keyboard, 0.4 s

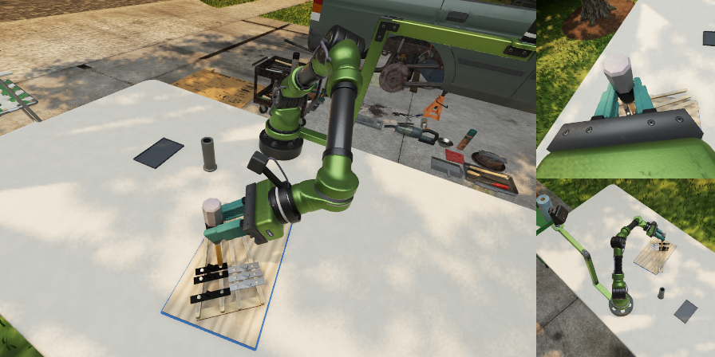R -65 368 252, -86 51 -1, -1 0 100, 29. Camera 562, 6 69 72, 100 -8 0

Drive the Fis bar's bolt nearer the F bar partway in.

> d2 r2 s14 x29
